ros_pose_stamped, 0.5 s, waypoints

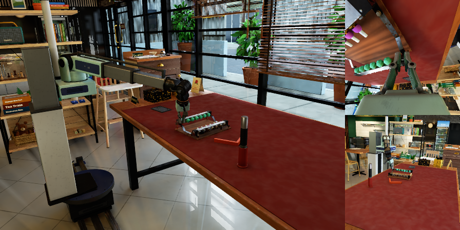R 500 -656 81, 13 33 -93, -94 34 -1, 8. Base. Camera -262 -1909 593, 46 83 -31, 87 -50 -4
pose: {position: {x: 0.4996, y: -0.6559, z: 0.0807}, orientation: {x: -0.565, y: 0.805, z: 0.102, w: 0.151}}
gripper: {position: 0.0082}
base: {forward: 0.0000, left: 0.0000, turn_left: 0.000}

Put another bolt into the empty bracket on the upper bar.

pose: {position: {x: 0.4996, y: -0.6538, z: 0.0686}, orientation: {x: -0.565, y: 0.805, z: 0.100, w: 0.150}}
gripper: {position: 0.0004}
base: {forward: 0.0001, left: -0.0002, turn_left: 0.000}
